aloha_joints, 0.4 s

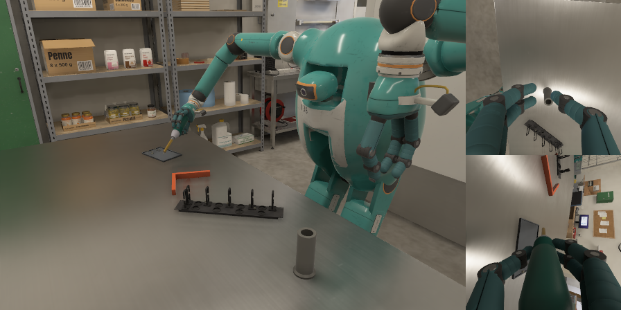R joints 28 96 -81 73 37 61 39, 374 -562 851, 71 56 -42, 33 26 91, 26, tips 0 -22 145, 12 21 146, -12 20 146. L joints 69 92 -47 99 -80 96 26, 425 433 1041, 0 0 -100, 100 0 0, 22, tips 0 20 145, 12 -19 147, -12 -18 146. Torso joints 477. Base. Camera 883 732 1259, -48 -80 -36, -85 52 -2
[1.201, 1.612, -0.828, 1.730, -1.395, 1.683, 0.456, 0.17, 0.000, 0.020, 0.145, 0.012, -0.019, 0.147, -0.012, -0.018, 0.146, 0.491, 1.679, -1.417, 1.266, 0.651, 1.070, 0.681, 0.21, 0.000, -0.022, 0.145, 0.012, 0.021, 0.146, -0.012, 0.020, 0.146, 0.477, 0.000, 0.000, 0.000]

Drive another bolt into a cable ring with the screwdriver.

[1.200, 1.612, -0.828, 1.729, -1.396, 1.682, 0.455, 0.17, 0.000, 0.019, 0.145, 0.012, -0.019, 0.147, -0.012, -0.019, 0.146, 0.572, 1.607, -1.430, 1.139, 0.476, 1.213, 0.840, 0.09, 0.000, 0.006, 0.131, 0.012, 0.000, 0.138, -0.012, 0.002, 0.139, 0.477, 0.000, 0.000, 0.000]
